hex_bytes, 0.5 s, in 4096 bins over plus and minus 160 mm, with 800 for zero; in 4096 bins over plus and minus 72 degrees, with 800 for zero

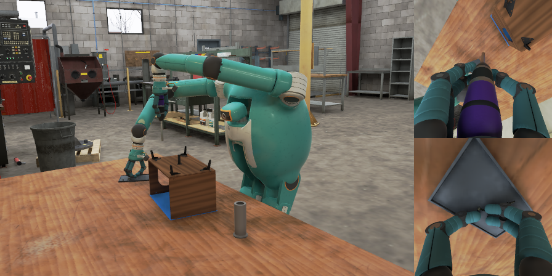R -374 556 1785, -15 99 -2, -60 -11 -79, 6, tips 0 -12 129, 12 11 131, -12 11 131. L -216 228 1675, -3 100 3, -32 2 -95, 21, tips 0 19 144, 12 -19 146, -12 -17 146. Base. Camera 1319, -1 20 98, 100 3 0

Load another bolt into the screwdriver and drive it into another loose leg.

800800800800800800FFF8008457DC8007CB7DE8007C97E5800800800800800800F39800800800800800800800800800800800800
